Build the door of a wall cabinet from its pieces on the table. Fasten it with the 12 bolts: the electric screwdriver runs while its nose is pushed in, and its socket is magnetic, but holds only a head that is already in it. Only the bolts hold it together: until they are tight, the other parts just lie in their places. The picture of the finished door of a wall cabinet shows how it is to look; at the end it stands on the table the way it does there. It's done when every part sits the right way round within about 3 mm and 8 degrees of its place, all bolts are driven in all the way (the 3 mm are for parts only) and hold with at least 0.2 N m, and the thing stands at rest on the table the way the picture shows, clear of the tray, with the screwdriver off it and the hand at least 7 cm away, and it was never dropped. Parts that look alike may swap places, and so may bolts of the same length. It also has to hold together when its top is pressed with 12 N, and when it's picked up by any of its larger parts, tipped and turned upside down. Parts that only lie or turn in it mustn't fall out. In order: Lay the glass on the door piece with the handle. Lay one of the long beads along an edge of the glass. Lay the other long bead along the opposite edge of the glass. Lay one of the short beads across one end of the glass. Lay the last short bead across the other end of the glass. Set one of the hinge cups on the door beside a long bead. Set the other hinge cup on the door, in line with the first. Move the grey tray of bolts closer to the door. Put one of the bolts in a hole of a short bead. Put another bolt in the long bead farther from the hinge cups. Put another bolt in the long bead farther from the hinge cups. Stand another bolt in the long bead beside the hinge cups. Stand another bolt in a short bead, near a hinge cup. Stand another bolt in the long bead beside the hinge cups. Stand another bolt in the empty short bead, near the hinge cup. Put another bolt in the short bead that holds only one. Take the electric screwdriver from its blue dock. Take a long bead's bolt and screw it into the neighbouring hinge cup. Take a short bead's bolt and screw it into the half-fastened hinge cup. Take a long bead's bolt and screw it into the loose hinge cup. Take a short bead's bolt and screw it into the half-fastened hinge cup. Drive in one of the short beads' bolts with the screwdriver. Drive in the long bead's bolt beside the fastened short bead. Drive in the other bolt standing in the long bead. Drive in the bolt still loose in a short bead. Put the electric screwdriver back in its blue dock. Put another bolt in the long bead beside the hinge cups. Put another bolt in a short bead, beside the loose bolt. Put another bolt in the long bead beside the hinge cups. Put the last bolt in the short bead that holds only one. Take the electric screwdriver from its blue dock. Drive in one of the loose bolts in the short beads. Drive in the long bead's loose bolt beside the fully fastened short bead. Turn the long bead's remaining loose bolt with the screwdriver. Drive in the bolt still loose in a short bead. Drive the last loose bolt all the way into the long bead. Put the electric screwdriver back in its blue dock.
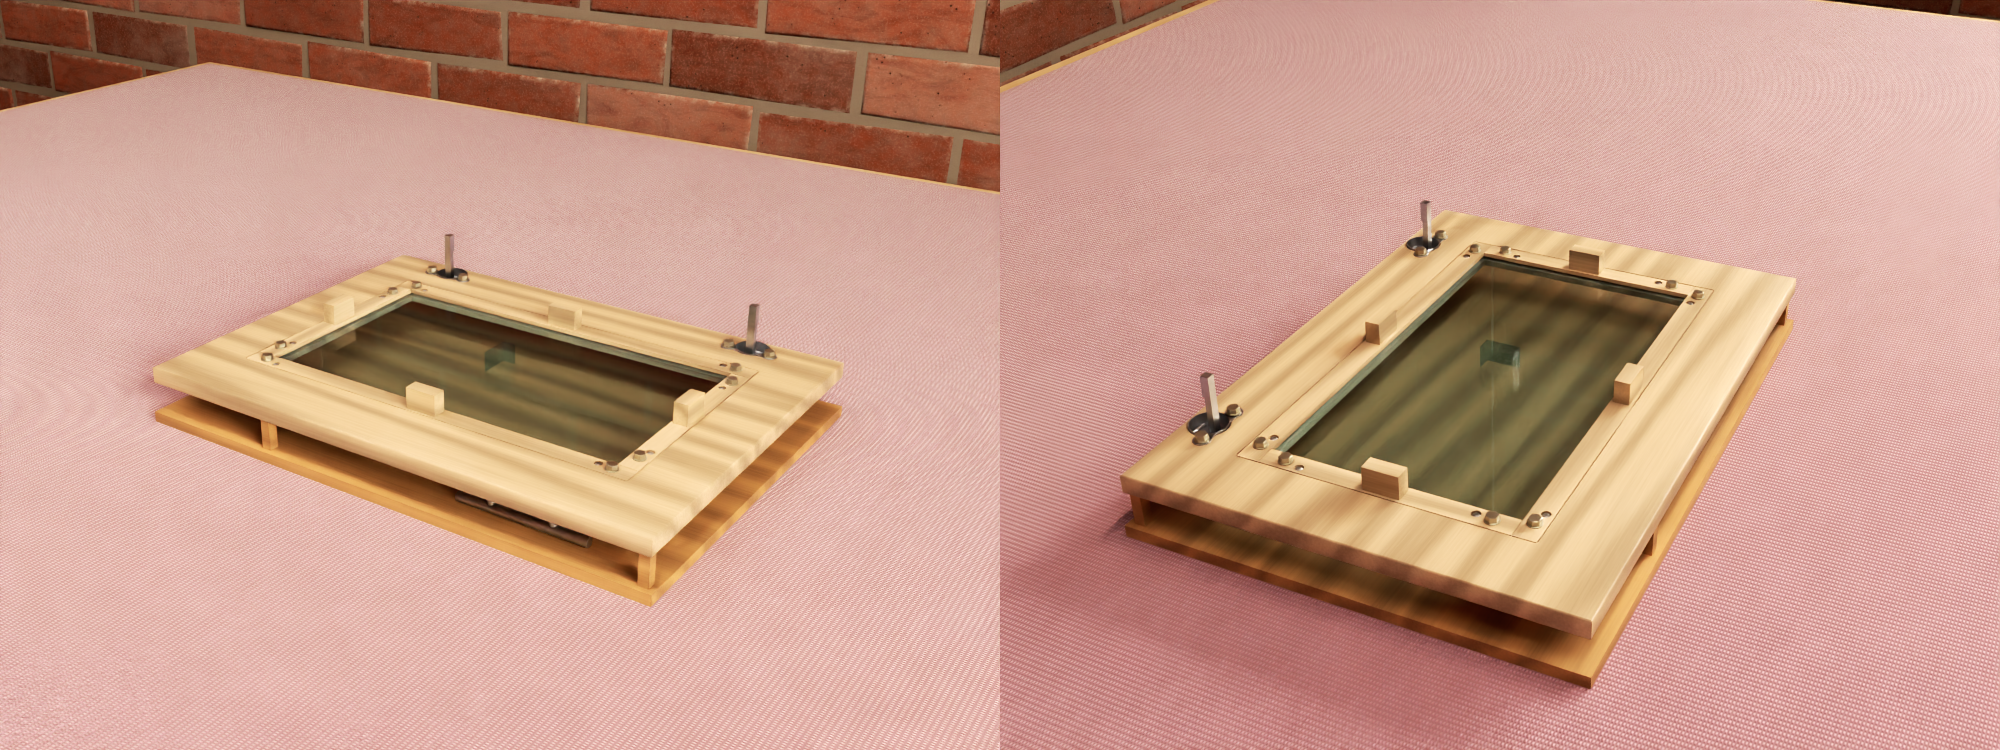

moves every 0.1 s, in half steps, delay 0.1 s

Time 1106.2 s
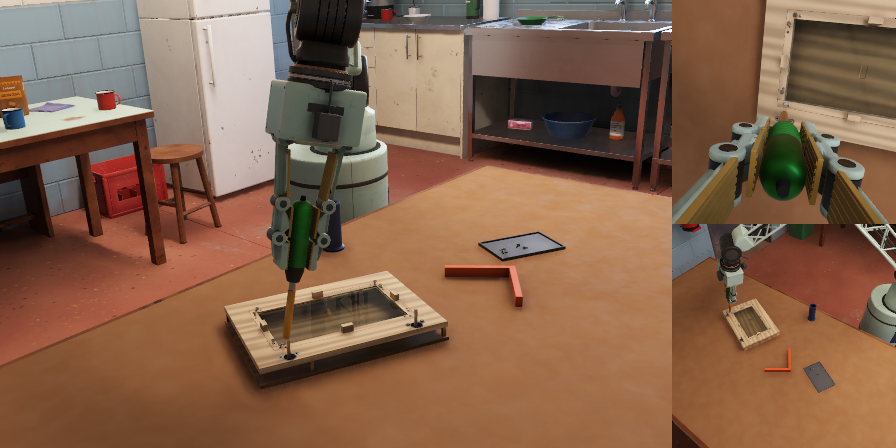C520 R482597486482597484591523535031e500462606

hold
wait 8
R497500505
R495502510
R491504513
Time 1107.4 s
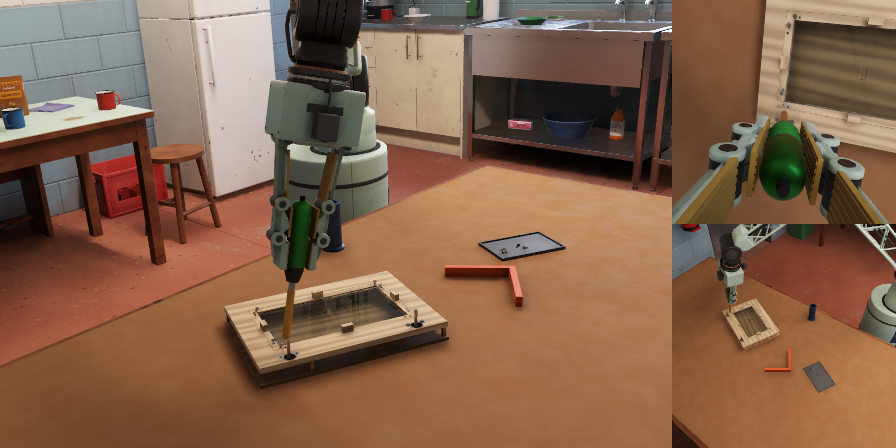C520 R481597487482597484591523535031e499461606

R491506513
R495508510
R495506506
R498504501
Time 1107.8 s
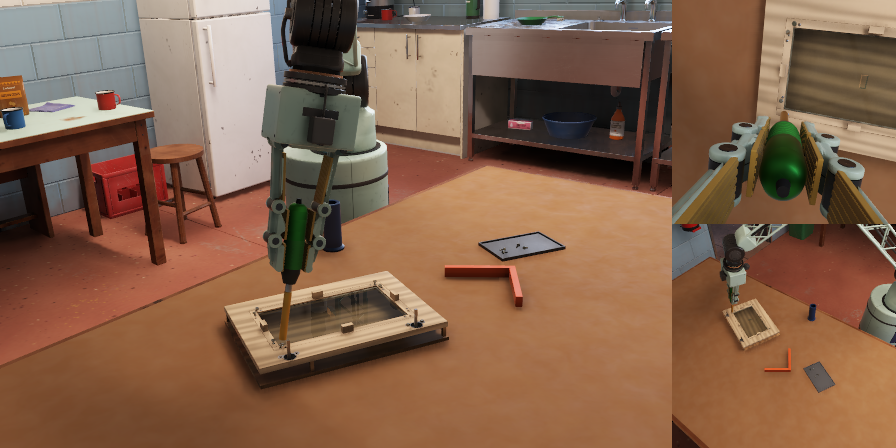C520 R480599489482597483591523535031e499460607

R498504499
R499504498
R498504499
hold
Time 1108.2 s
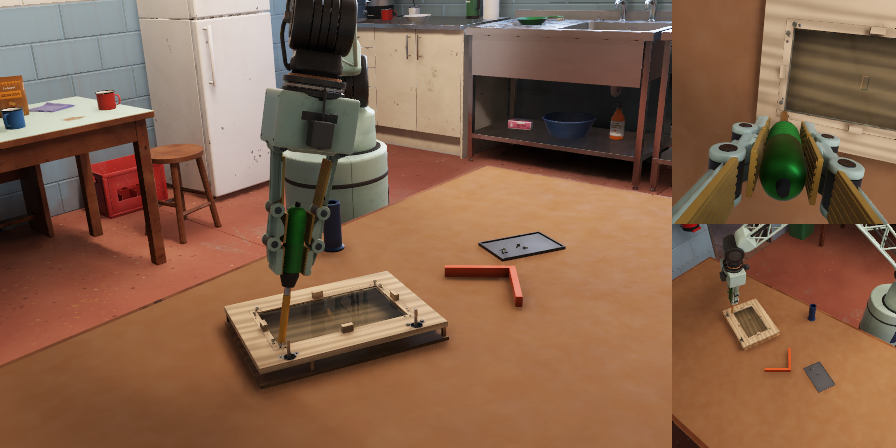C520 R479600488482597484591523535031e498461606

R498502501
hold
R500500500
hold
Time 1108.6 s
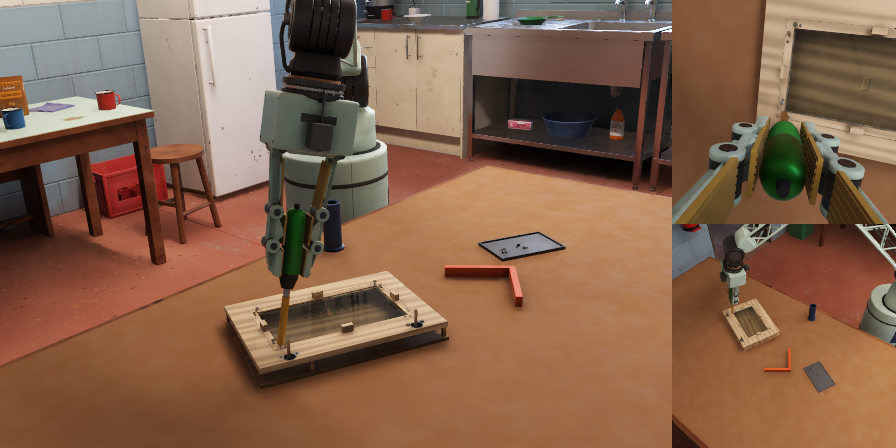C520 R479600488482597484591523535031e498461606

hold
hold
hold
hold
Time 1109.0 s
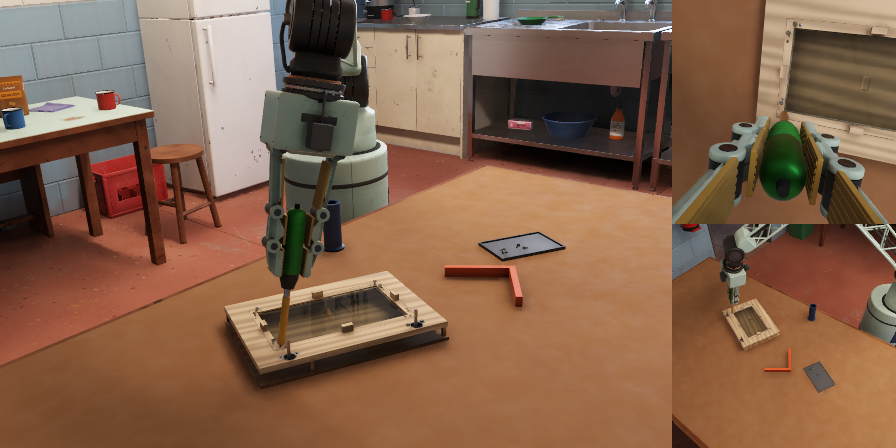C520 R479600488482597484591523535031e498461606

R501500502
R501502502
R503502503
hold
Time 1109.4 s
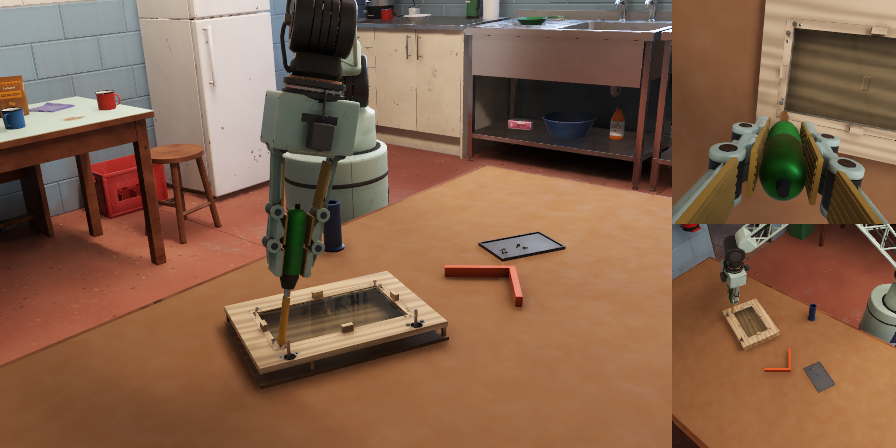C520 R479601489482597483591523534031e498461607

hold
R498502501
R497502497
R494502495
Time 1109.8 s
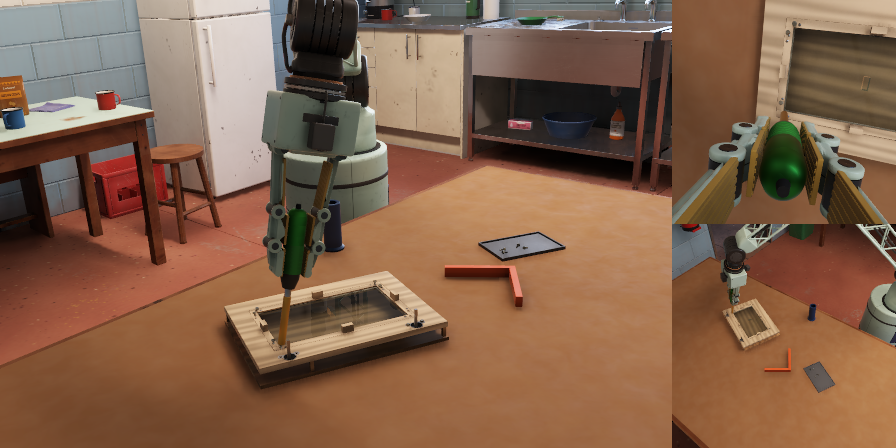C520 R480601489482597483591523535031e499461607

hold
hold
hold
hold
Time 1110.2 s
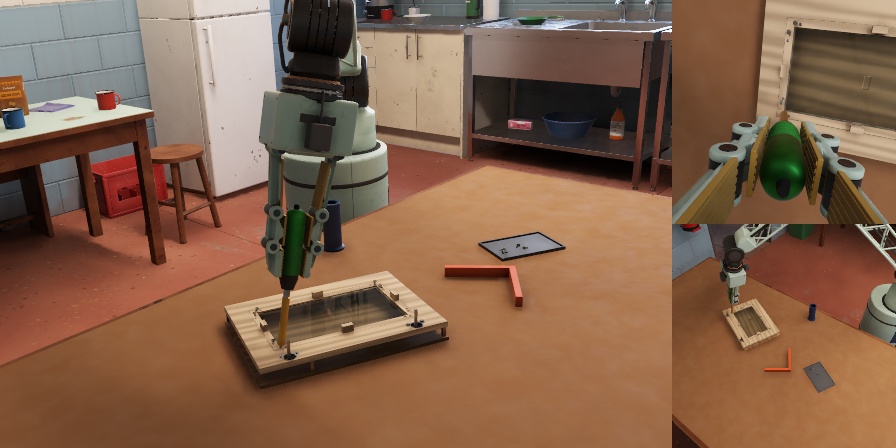C520 R479601488482597483591523535031e498461606

hold
hold
hold
R500500500
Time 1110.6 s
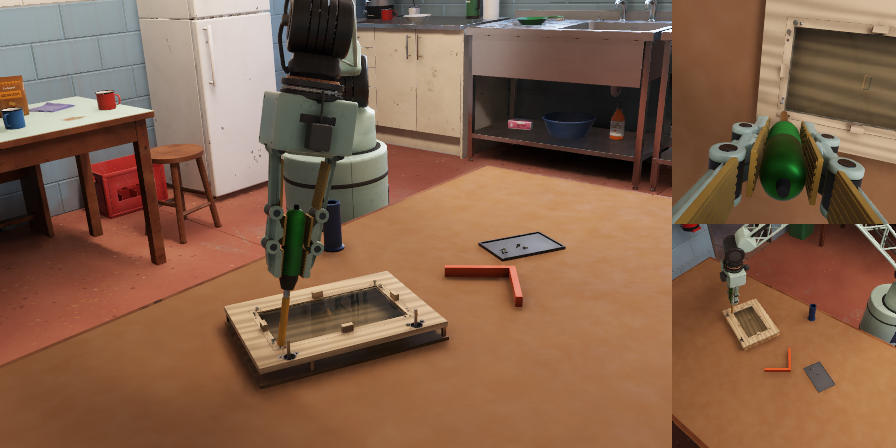C520 R479601488482597483591523535031e498461606

R501496502
R501488504
R503476503
R504462499
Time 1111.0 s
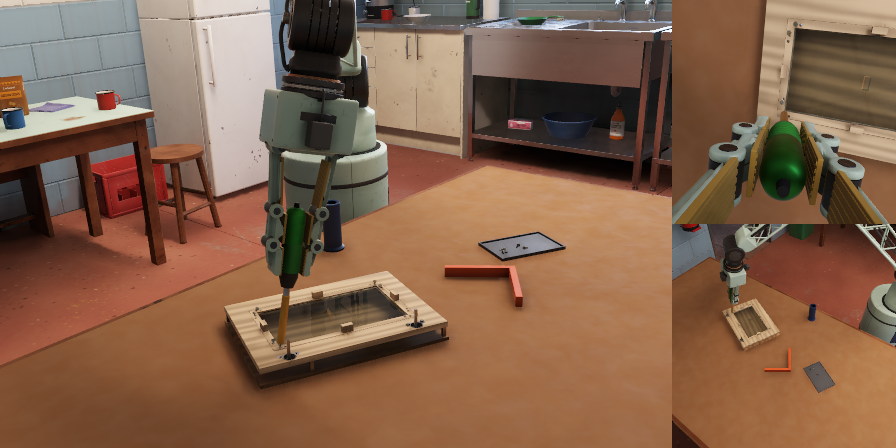C520 R479599489482597483591523535031e498460607

R503452489505500496500
R501442475512500490500
R500452458516500485500
R499474448519500480500
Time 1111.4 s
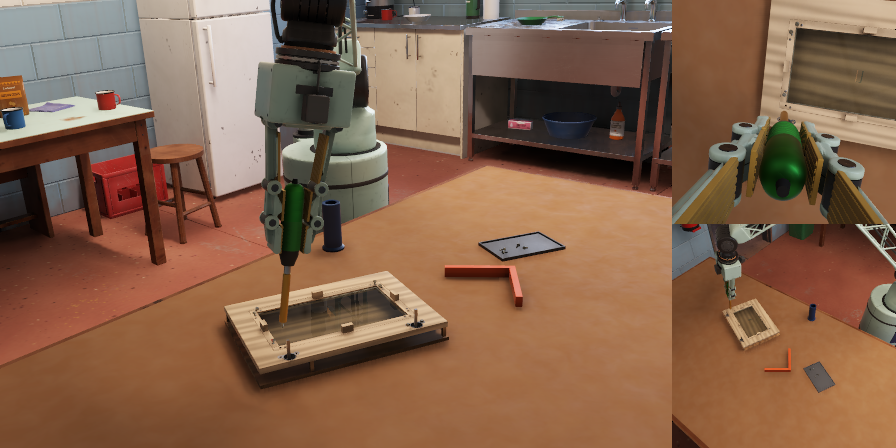C520 R480587484488599491592515536031e496464604

R499506448517500480500
R497534455514500483500
R499546467509500489500
R501540481
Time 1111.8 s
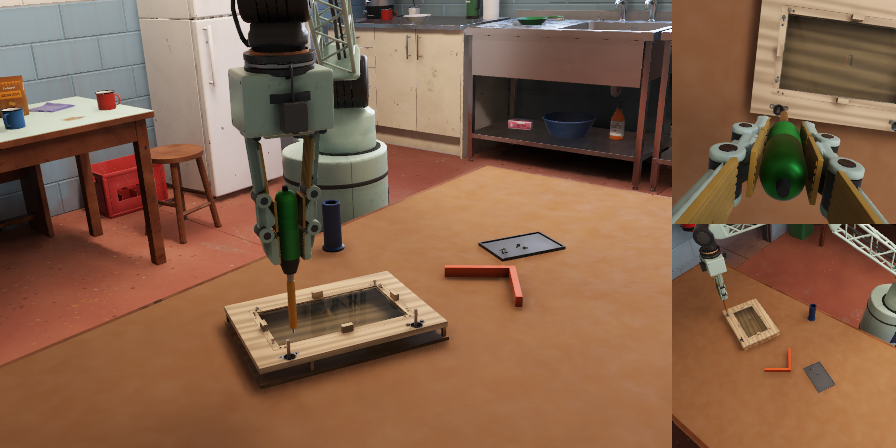C520 R480592475500600504593499537031e490484588

R500522494498500499500
hold
hold
hold
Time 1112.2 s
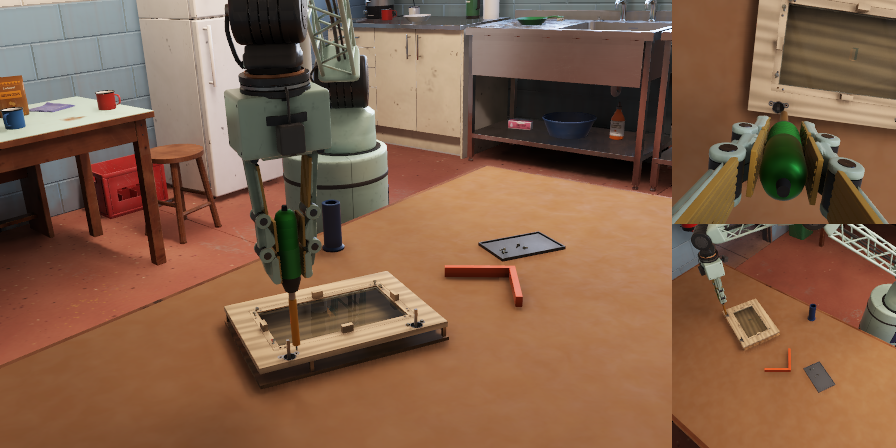C520 R480595474500600502593499537031e490485588

hold
hold
hold
hold
hold
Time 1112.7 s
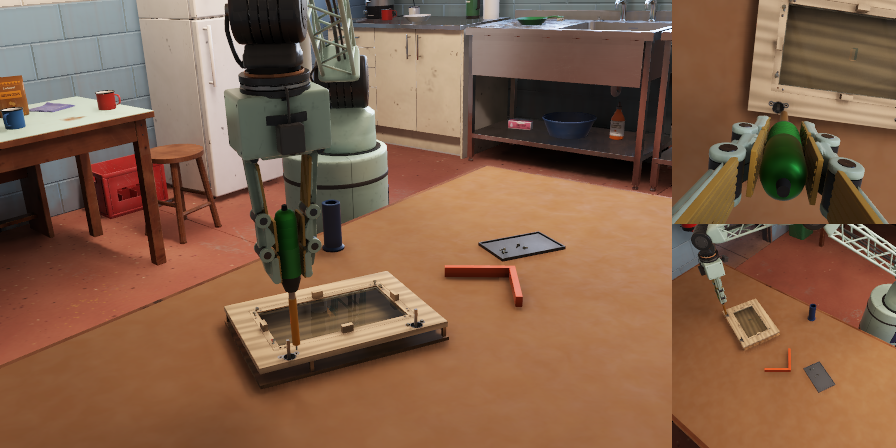C520 R480595474500600503593499537031e490485588

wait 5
R501500502
R500500506
R497500511
R496502514
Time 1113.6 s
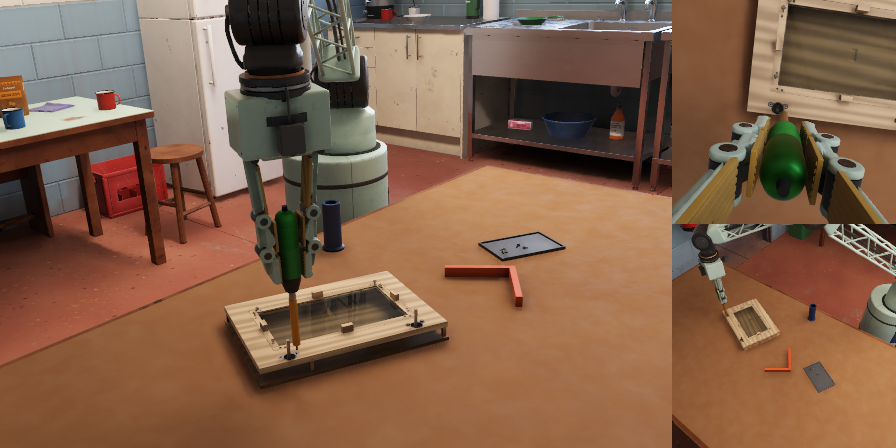C520 R480596475500600503593499537031e490485588

R498504513
R500504506
R501502502
hold
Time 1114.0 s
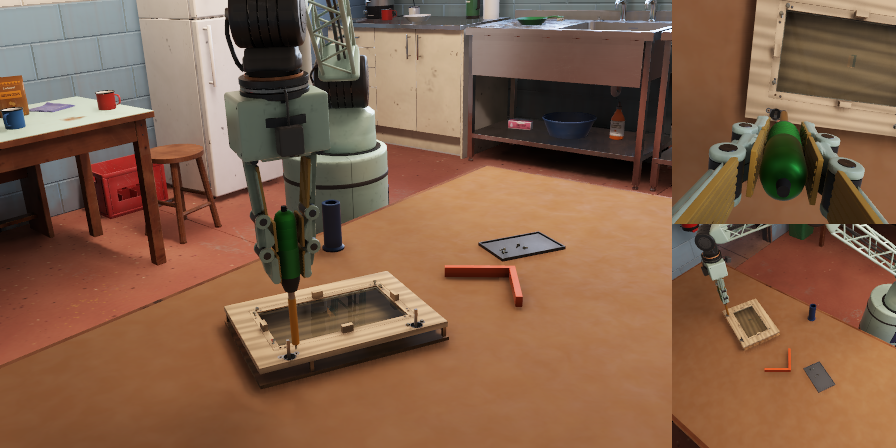C520 R479596477500600502593499537031e490482590

hold
hold
hold
hold
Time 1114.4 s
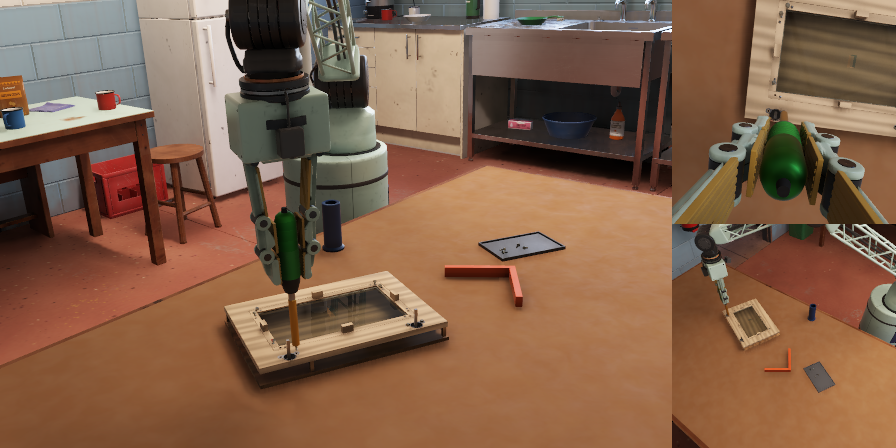C520 R479597477500600503593499537031e490483589

hold
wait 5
R500500500
R500502500
R501504502
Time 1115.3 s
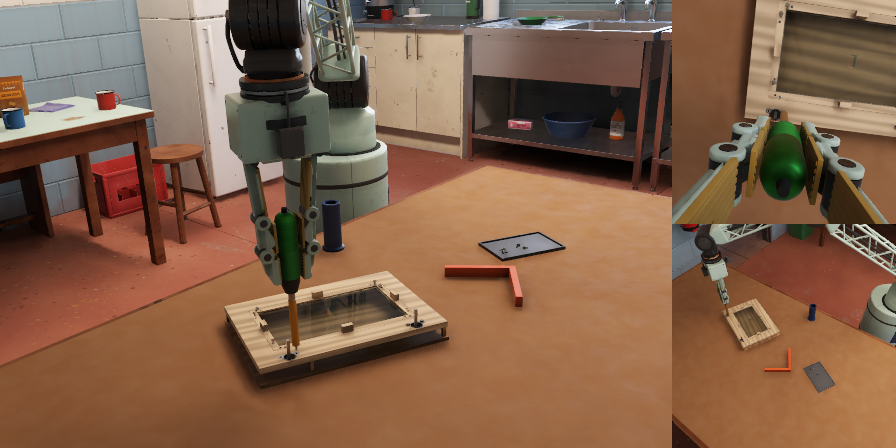C520 R479597477500600503593499537031e490483589

R500502500
R499502498
R499502498
hold
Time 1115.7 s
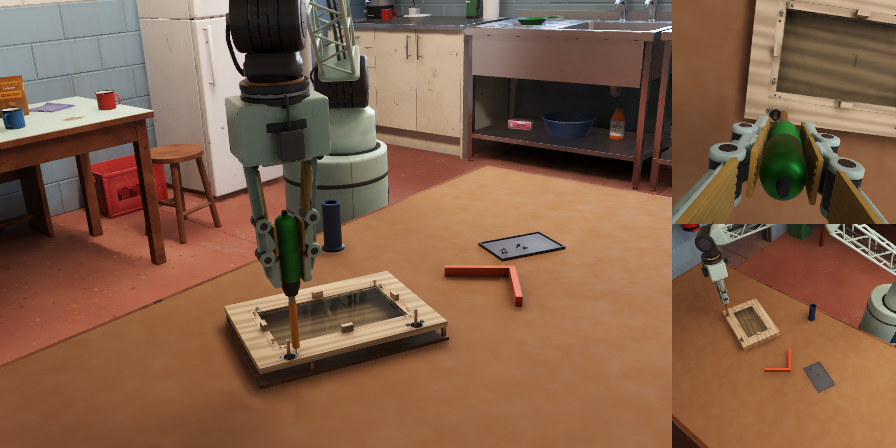C520 R479598477500600503593499537031e490483589

R500500500
hold
hold
hold
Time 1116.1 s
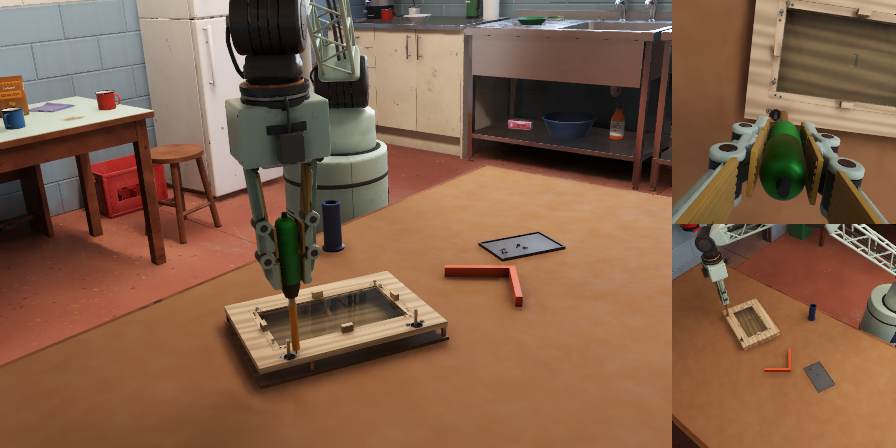C520 R479599477500600503593499537031e490483589

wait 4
R499500502
R499502502
R500504500
R500504500
R500506500
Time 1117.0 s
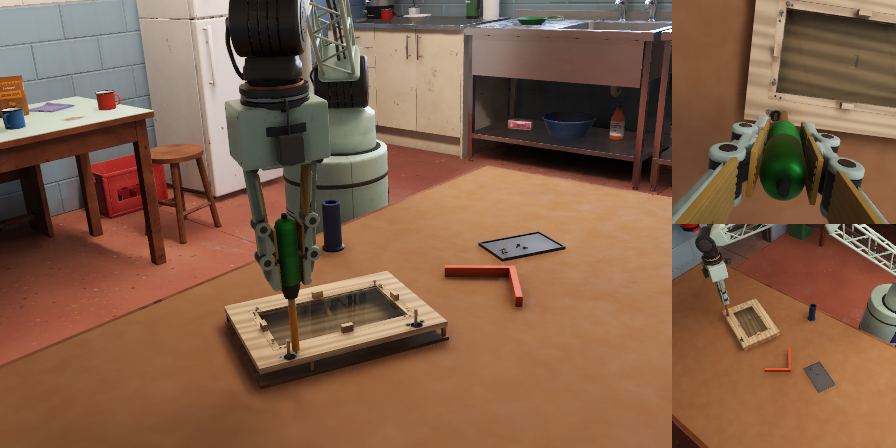C520 R479599477500600503593499537031e489483589

R500508500
R499508498
R499508498
R500510500
